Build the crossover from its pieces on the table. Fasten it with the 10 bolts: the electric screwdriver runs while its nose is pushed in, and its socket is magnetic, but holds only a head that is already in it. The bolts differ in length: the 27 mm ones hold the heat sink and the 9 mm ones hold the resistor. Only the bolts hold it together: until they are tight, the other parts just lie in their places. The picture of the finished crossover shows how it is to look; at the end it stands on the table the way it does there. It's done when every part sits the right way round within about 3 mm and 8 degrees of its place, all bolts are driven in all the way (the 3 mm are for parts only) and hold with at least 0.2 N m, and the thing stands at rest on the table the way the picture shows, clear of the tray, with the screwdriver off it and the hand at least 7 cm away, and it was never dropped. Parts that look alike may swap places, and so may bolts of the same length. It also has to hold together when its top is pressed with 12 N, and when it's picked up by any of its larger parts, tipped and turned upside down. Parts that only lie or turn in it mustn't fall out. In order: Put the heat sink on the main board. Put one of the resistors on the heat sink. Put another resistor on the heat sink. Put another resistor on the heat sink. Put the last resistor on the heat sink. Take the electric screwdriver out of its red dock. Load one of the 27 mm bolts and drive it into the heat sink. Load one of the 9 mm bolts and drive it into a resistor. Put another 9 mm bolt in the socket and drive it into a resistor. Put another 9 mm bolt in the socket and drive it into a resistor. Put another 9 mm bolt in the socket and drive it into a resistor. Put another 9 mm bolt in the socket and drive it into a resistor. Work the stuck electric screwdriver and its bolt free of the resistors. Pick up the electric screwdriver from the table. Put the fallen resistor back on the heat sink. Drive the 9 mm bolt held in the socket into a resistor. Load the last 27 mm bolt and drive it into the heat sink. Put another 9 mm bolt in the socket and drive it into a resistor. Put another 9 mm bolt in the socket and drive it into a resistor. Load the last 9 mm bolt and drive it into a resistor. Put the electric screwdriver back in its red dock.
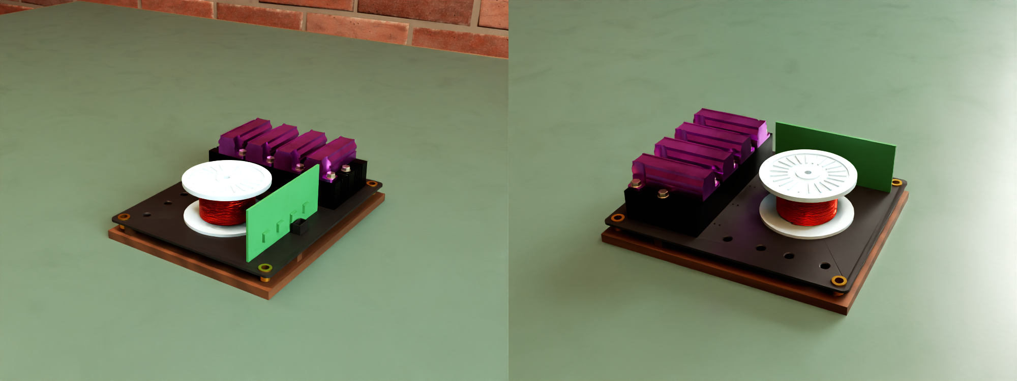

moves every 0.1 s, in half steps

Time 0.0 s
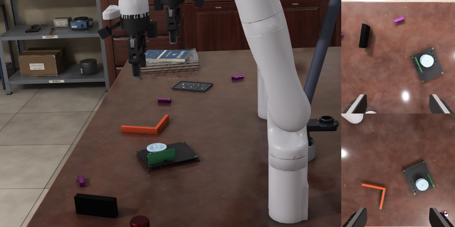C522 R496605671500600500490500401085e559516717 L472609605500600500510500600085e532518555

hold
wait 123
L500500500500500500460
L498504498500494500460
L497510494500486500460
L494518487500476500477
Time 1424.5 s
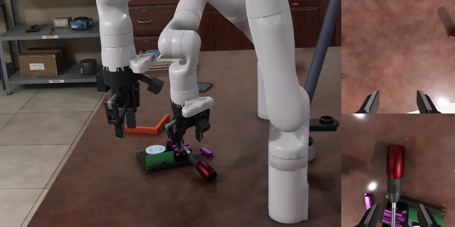C522 R503667614501595530414516452055e518556659 L466625546500600500466500406055e538517559

R530518473521502521500 L496498484
R520512485512500514500 L499500496
R509508495
R504504497502500502500
hold
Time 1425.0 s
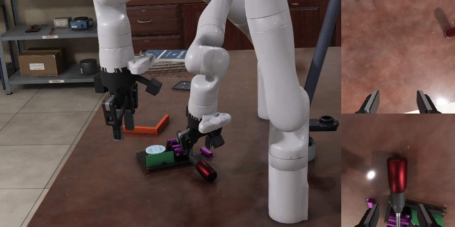C522 R508670610491591540412511454055e526561648 L465624544500600500466500406055e537517559

hold
hold
hold
hold
hold
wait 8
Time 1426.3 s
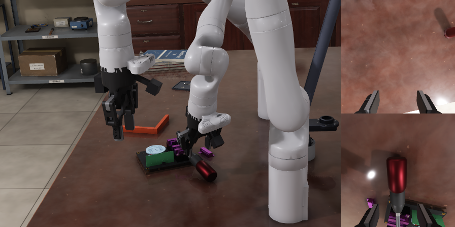C522 R508670610491591540412512454055e526561647 L465624544500600500466500406055e538517559

hold
hold
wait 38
R500502502
R501508504
R499518508502498500500
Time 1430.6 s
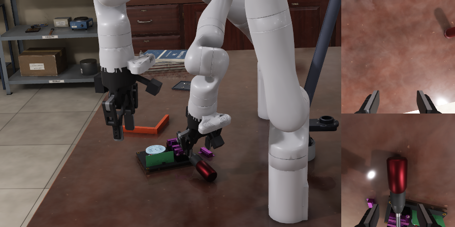C522 R508670611491591540412512454055e526561648 L465624544500600500466500406055e538517559

R498526514
R499534518
R497536519
R499536518
R498530514500498500500
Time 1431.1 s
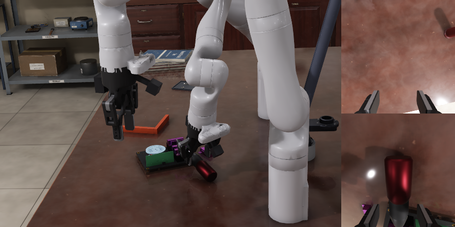C522 R507679615491591541412512454055e524563647 L465624544500600500466500406055e538517559

R498524510
R497518509
R497512505
hold
hold
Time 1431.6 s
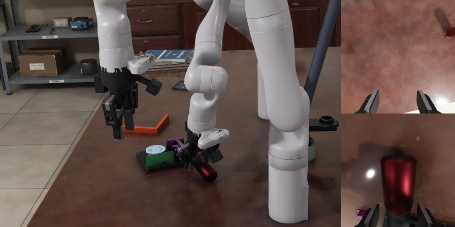C522 R507683617490591541413512453055e523564647 L465624544500600500466500406055e538517559

R500500500500500500460
R500500500500500500460
R500500500500500500460
R500500500500500500460
R502500500500500500490
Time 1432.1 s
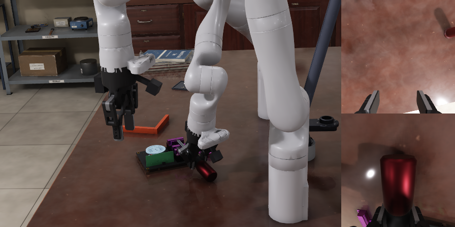C522 R507683617490591541413512453031e523564647 L465624544500600500466500406055e538517559

R502500500500500500490
R502500500500500500490
hold
hold
R500500500
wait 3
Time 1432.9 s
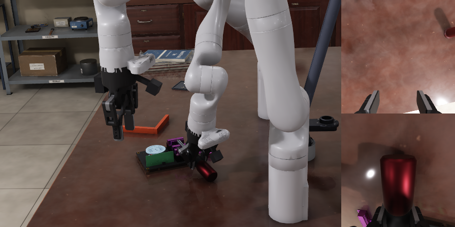C522 R507683617490591541413512453031e523564647 L465624544500600500466500406055e538517559

hold
hold
hold
hold
hold
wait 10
